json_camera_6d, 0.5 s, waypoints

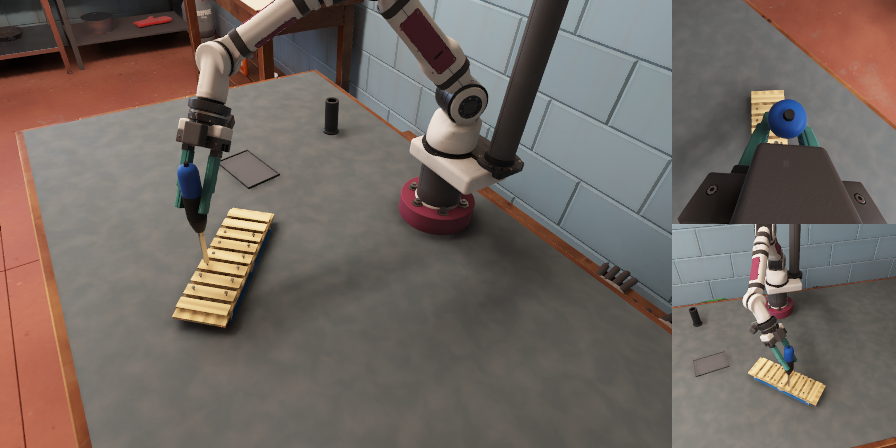R -245 -34 784, -21 97 12, -95 -23 22, 34. Camera 685, 4 -75 -66
{"arm": {"position": [-0.245, -0.034, 0.784], "rotation": [-0.236, 0.066, -0.969, -0.948, -0.234, 0.215], "gripper": 0.034}}

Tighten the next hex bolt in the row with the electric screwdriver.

{"arm": {"position": [-0.245, -0.031, 0.787], "rotation": [-0.235, 0.068, -0.970, -0.948, -0.236, 0.214], "gripper": 0.000}}
